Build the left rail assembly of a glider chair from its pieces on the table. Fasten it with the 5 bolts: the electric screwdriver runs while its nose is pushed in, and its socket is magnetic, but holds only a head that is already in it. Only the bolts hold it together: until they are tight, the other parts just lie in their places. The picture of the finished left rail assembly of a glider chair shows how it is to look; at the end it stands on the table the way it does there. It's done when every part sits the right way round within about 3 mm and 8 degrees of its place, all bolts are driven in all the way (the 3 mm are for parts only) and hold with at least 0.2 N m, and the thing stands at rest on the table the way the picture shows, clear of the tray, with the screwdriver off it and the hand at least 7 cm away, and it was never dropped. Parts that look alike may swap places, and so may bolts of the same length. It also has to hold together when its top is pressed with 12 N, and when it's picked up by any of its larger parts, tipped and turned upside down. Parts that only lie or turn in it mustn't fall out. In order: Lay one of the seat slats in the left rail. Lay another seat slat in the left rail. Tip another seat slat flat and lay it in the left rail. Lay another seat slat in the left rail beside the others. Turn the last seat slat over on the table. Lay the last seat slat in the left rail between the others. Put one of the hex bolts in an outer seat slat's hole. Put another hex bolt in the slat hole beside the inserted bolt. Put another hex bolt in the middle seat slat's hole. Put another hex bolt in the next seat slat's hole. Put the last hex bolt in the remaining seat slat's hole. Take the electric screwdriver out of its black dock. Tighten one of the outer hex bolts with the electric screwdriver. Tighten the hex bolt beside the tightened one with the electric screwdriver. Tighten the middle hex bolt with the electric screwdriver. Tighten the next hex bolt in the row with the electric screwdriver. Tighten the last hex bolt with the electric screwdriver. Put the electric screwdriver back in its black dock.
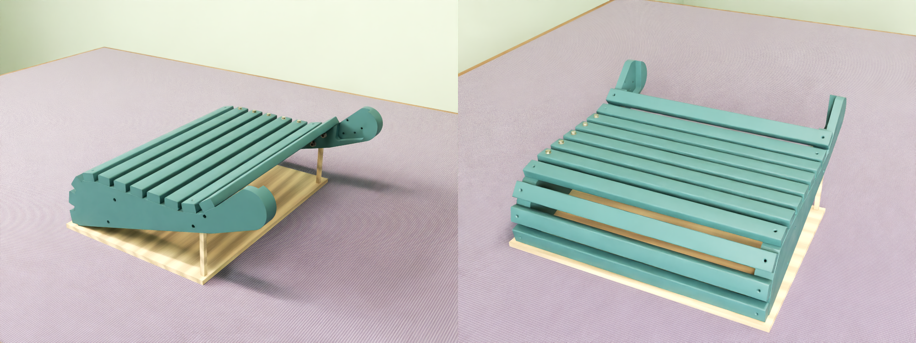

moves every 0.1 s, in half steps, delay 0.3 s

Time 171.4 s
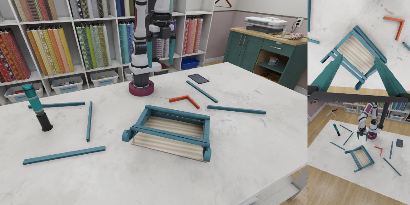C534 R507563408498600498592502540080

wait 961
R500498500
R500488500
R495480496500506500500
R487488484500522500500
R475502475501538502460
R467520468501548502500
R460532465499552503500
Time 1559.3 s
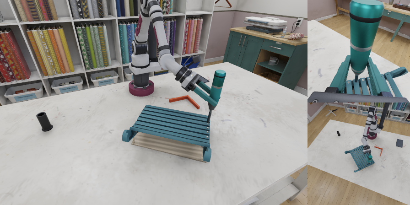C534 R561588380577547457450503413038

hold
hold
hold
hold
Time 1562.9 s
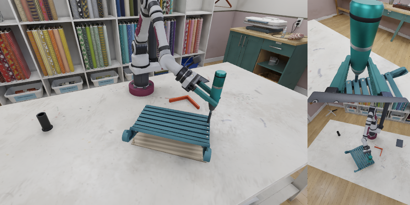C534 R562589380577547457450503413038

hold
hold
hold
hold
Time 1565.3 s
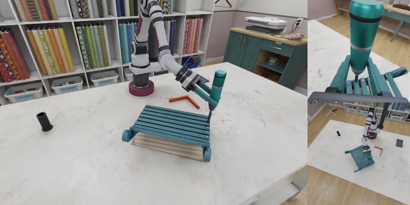C534 R561589380577547457450503413038

hold
hold
hold
hold
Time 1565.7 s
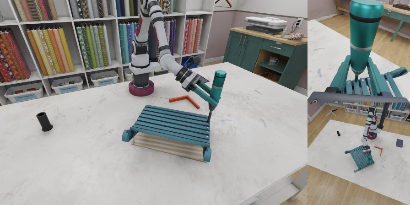C534 R561589380577547457450503413038

hold
hold
R500500500
R500502500
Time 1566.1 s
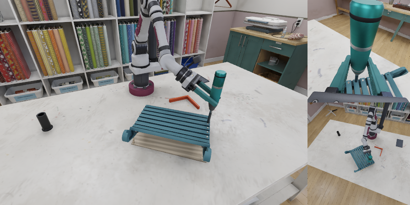C534 R561589380577547457450503413038

R500502500
R500504500
hold
R498504501
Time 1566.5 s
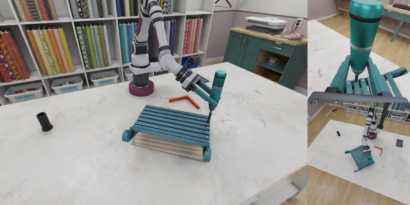C534 R562589380577547457450503413038

hold
R500504500
hold
R500504500
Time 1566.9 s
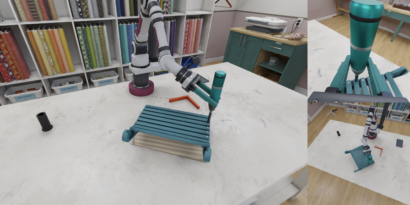C534 R561589380577547457450503413038

hold
R500504500
hold
R500504500
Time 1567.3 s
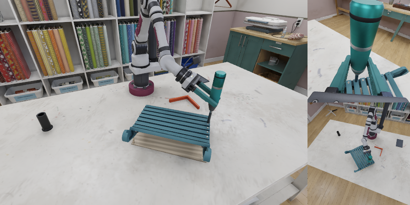C534 R561589380577547457450503413038

hold
R500504500
hold
R500504500
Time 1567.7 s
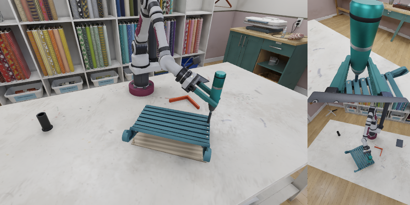C534 R561589380577547457450503413038

R499504498
hold
R500504500
hold
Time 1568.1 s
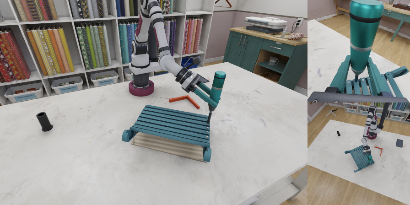C534 R562589379577547457450503413038

R500504500
hold
hold
R500504500
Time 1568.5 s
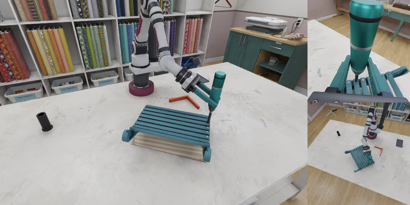C534 R561590379577547457450503413038

hold
hold
R500504500
hold
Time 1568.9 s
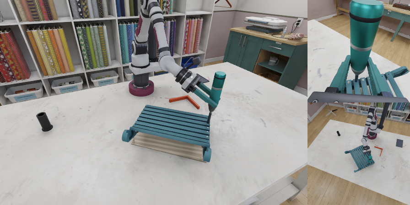C534 R561590379577547457450503413038

hold
R500504500
R500506500
hold
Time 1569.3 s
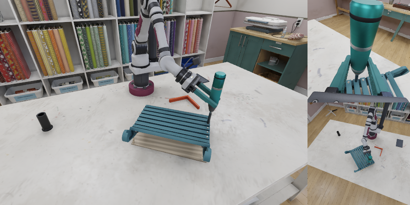C534 R561590379577547457450503413038

hold
hold
hold
hold
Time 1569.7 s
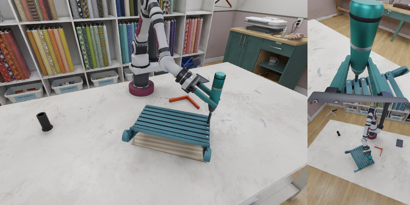C534 R562590380577547457450503413038

R500504500
hold
hold
R502504499
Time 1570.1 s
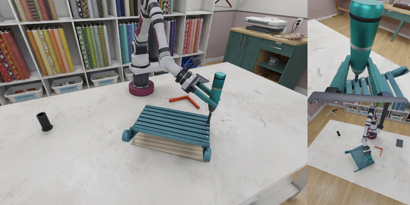C534 R562590380577547457450503413038

hold
R500504500
hold
R500506500
